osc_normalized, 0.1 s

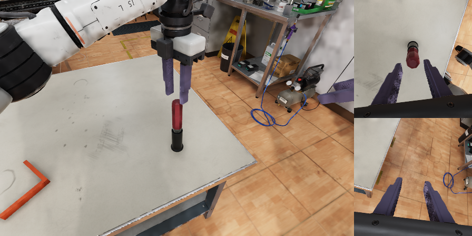R 514 -367 1049, 64 17 -74, 52 -81 26, 46. L 542 22 1010, 0 0 -100, -68 -73 0, 46. Base. Camera 151 3 1304, 71 3 -70, 4 -100 0

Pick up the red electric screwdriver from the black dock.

[0.000, 0.000, 0.000, 0.000, 0.000, 0.000, 0.27, 0.000, -0.006, -0.062, 0.000, 0.000, 0.013, 0.28, 0.000, 0.000, 0.000]
